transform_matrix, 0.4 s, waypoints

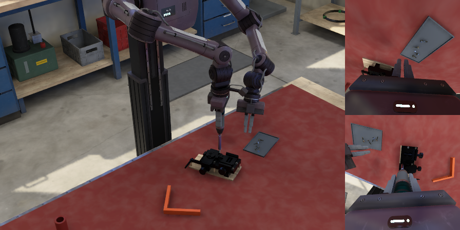R 483 -61 215, 0 0 -100, 58 -82 0, 34. L 460 110 79, 23 -34 -91, 74 67 -6, 7. Base. Camera 1619 -1061 1263, -68 47 -56, 59 80 -5
right matrix: 0.818 0.576 0.002 0.483 0.576 -0.818 -0.002 -0.061 0.001 0.003 -1.000 0.215; gripper: 0.034
left matrix: -0.633 0.738 0.234 0.460 0.656 0.672 -0.344 0.110 -0.411 -0.064 -0.909 0.079; gripper: 0.007
base: 0.000 0.000 0.000

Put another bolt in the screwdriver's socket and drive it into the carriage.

right matrix: 0.818 0.576 0.002 0.483 0.576 -0.818 -0.001 -0.061 0.001 0.002 -1.000 0.216; gripper: 0.000
left matrix: -0.016 0.995 0.100 0.468 0.988 0.032 -0.152 0.120 -0.155 0.096 -0.983 0.074; gripper: 0.009
